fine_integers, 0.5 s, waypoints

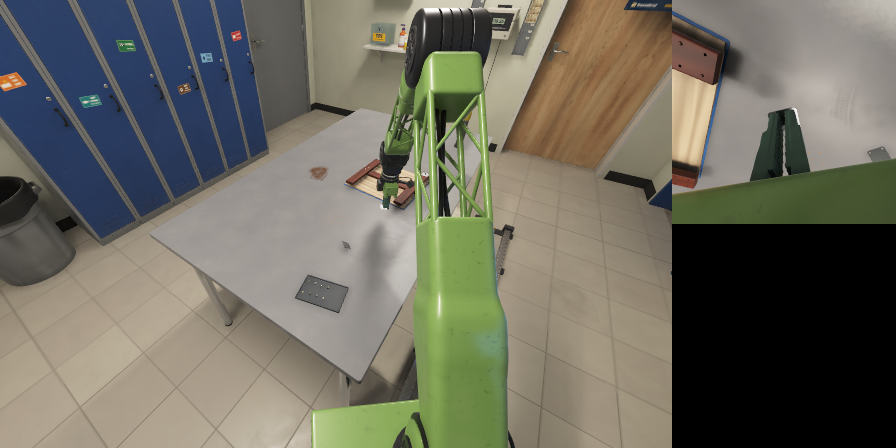R 871 -91 56, 0 0 -100, -100 5 0, 6. Base. Head -5 42. Camera 23 187 748, 74 -7 -67, -9 -100 0
87114,-9141,5561,21668,-22739,-36,596,0,0,0,-886,7332

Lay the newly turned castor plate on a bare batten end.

90107,-14467,5722,15060,-27561,-78,606,17,-7,0,-862,7344
